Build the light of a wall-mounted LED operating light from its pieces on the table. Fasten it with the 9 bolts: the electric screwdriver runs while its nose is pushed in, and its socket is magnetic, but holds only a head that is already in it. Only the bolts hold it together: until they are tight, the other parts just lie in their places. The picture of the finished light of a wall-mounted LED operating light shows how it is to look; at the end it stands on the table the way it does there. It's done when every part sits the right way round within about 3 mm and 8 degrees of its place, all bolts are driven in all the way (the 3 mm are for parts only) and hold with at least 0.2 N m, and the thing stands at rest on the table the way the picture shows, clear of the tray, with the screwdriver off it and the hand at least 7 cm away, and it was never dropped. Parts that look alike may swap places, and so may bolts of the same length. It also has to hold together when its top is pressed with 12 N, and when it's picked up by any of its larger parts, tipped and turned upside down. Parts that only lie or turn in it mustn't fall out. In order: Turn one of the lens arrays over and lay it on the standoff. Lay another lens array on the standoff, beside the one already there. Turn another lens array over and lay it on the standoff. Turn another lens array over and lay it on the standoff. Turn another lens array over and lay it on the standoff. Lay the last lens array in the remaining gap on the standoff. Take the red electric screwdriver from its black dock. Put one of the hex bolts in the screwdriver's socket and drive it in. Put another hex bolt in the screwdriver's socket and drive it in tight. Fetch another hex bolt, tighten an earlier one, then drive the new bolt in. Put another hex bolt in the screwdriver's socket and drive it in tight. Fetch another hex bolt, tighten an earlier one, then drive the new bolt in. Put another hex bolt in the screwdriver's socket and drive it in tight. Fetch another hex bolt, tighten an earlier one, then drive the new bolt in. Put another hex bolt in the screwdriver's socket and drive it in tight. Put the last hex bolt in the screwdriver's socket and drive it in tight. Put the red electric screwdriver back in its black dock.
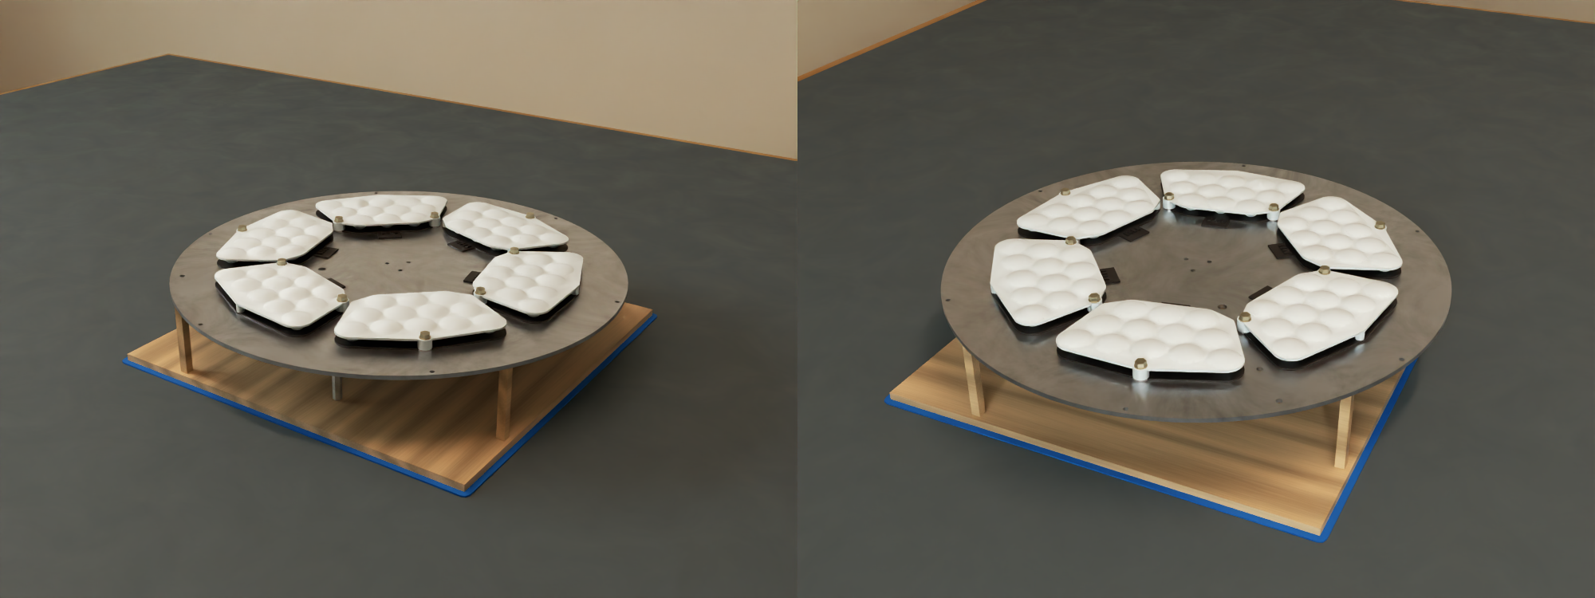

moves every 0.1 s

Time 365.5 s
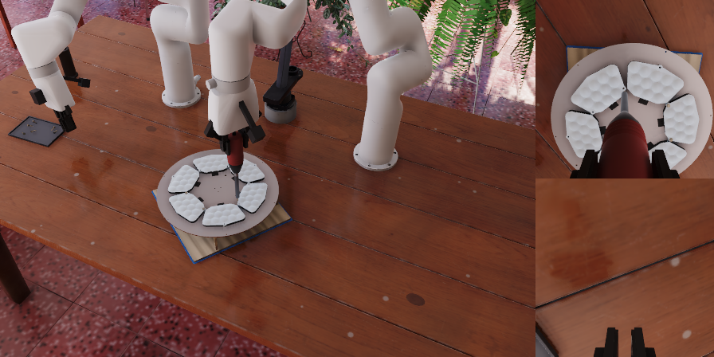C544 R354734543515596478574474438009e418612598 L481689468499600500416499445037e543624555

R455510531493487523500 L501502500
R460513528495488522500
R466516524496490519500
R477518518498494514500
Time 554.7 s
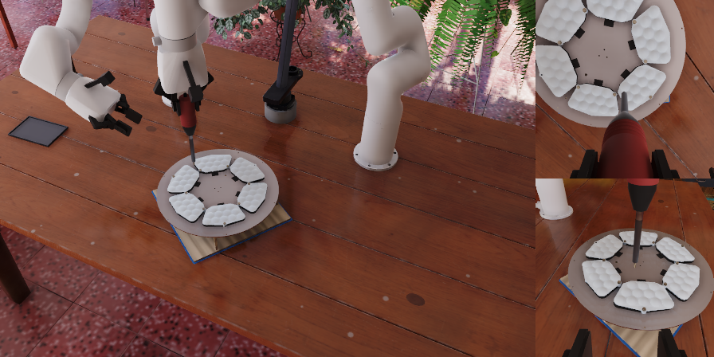C544 R412704511585543468466497406050e417613588 L455680492498600500409498460037e542623551

R493458521496521490500 L549505496e536490516
R493462519496519489500 L548505506
R494469517497515489500 L548504515
R496478512497510492500 L547505521
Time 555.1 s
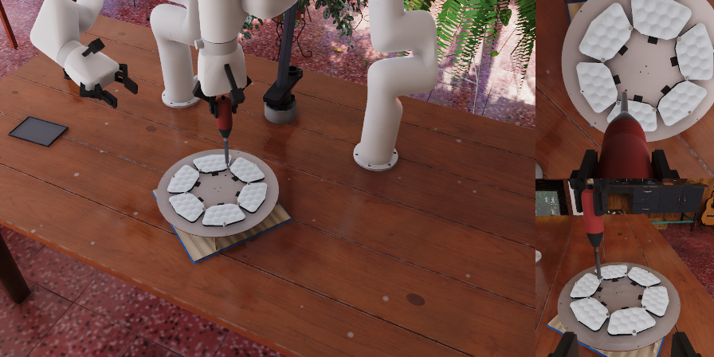C544 R410690517579530447445498417062e426612610 L473683494498600499409498460037e557621561

R499489507499505495500 L542507523
R499495502 L536509520
L526510514
L513510508e510506510
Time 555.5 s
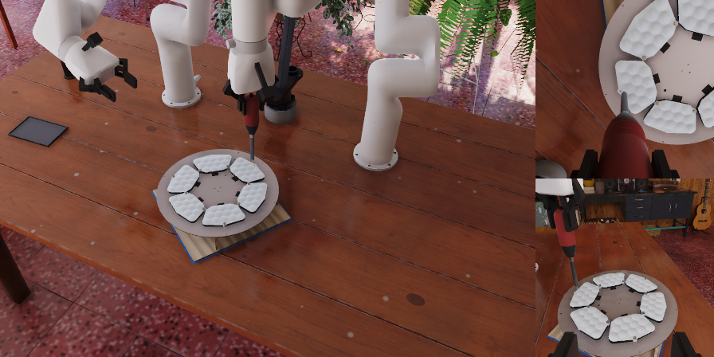C544 R409687519578526443441500419062e428612613 L490688502499600499408498460037e567628575

L504507503500500499500
R500500500
hold
hold
L500499500
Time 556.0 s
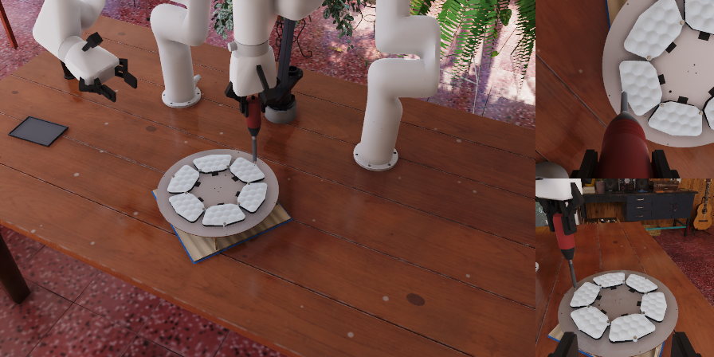C544 R409687519578526443441500419062e428612613 L490689503499600500408499460037e568628576

hold
hold
hold
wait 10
L500500500
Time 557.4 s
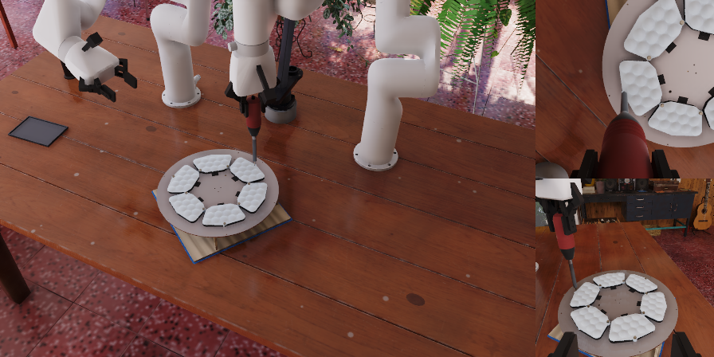C544 R409687519578526443441500419062e428612613 L490689503499600500408499460037e568628576

L499501501
L499502501
L500501501
hold
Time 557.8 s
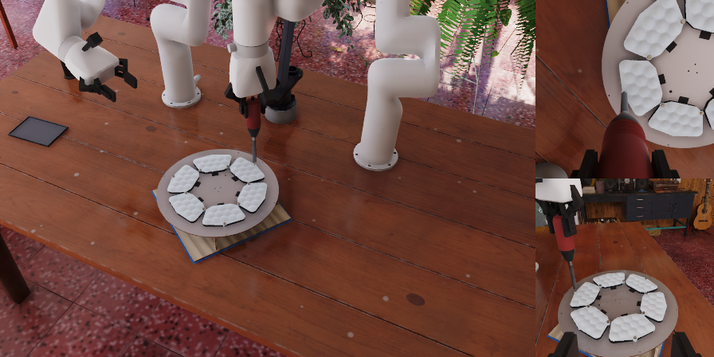C544 R409687519578526443441500419062e428612613 L490690503499600500408499460037e568629576

L500500500
L500500500
L500501500
hold
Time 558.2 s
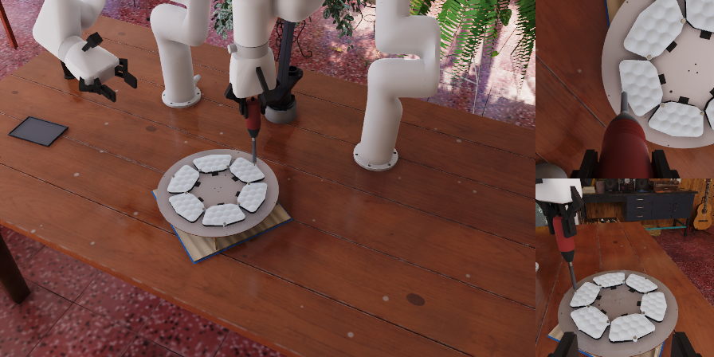C544 R409687519578526443441500419062e428612613 L490691503499600500408499460037e568629576

L500500500
L500500500
hold
L501500500
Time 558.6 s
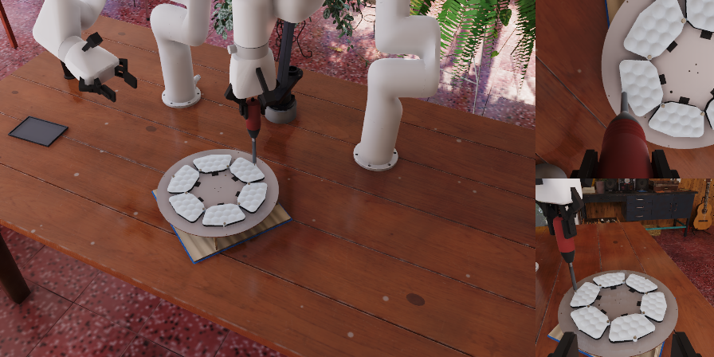C544 R409687519578526443441500419062e428612613 L490691503499600500408499460037e568629576

L500501500
hold
hold
hold
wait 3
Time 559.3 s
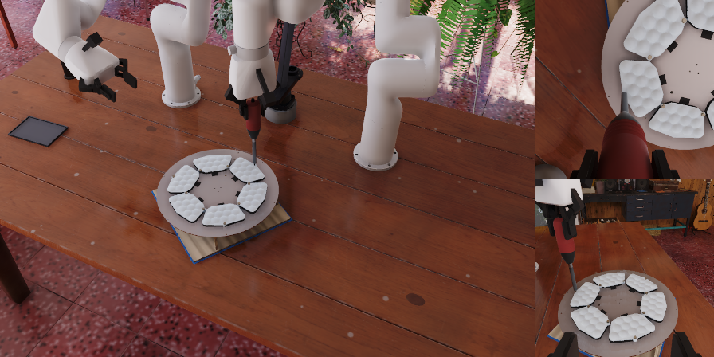C544 R409687519578526443441500419062e428612613 L490692503499600500408499460037e568629576

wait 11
L500500500
hold
L501501500
hold
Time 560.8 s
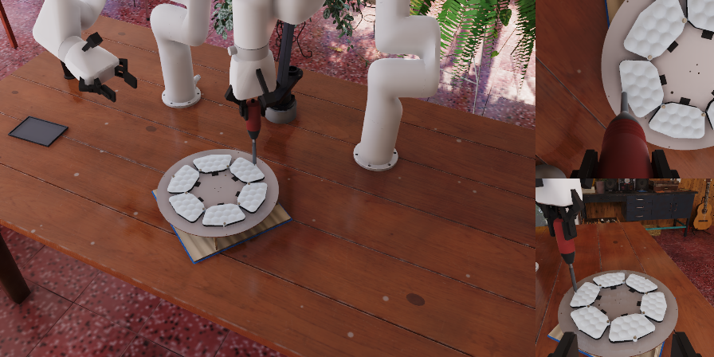C544 R409687519578526443441500419062e428612613 L490692503499600500408499460037e568629576

L500500500
L499500500
L500501500
L500501500
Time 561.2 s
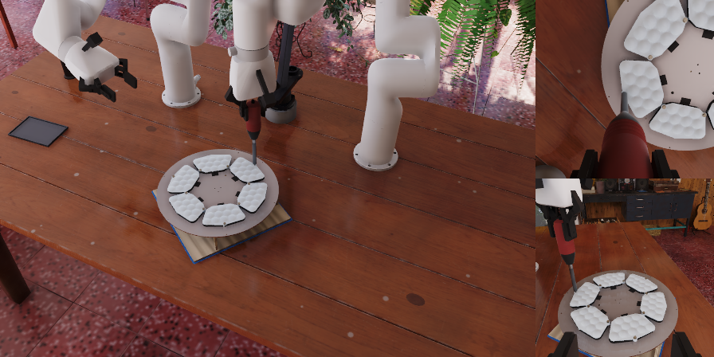C544 R409687519578526443441500419062e428612613 L490693503499600500408499460037e568629576

hold
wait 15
L500501500
L500502500
L500504500
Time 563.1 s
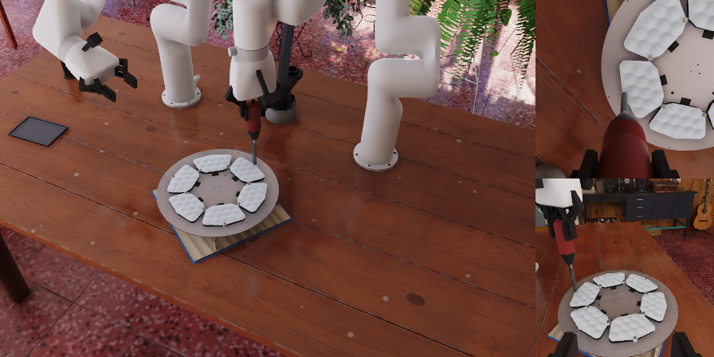C544 R409687519578526443441500419062e428612613 L490693503499600500408499460037e568629576

L500506500
L501506500
L501505500
L501505500
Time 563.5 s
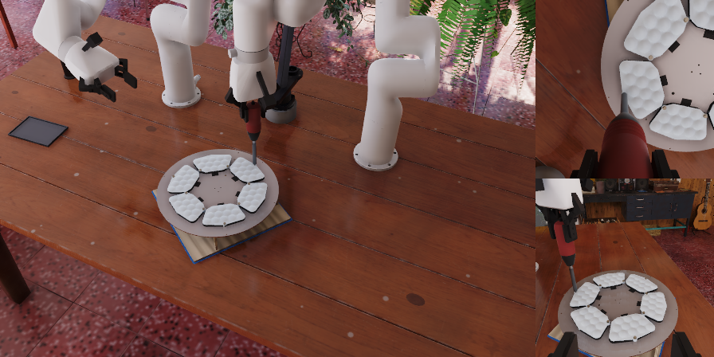C544 R409687519578526443441500419062e428612613 L490693503499600500408499460037e568629576

hold
hold
hold
hold
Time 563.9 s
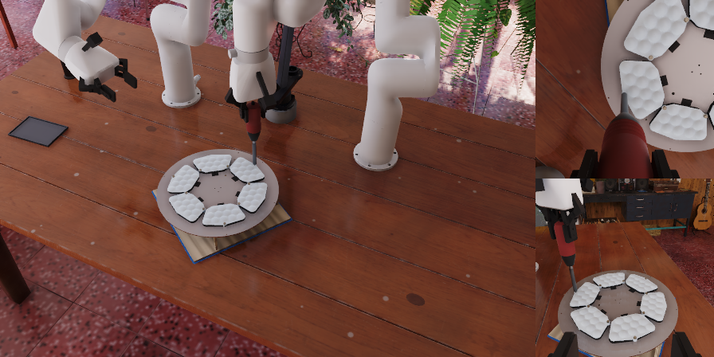C544 R409687519578526443441500419062e428612613 L490694503499600500408499460037e568629576

L500504501
hold
hold
hold
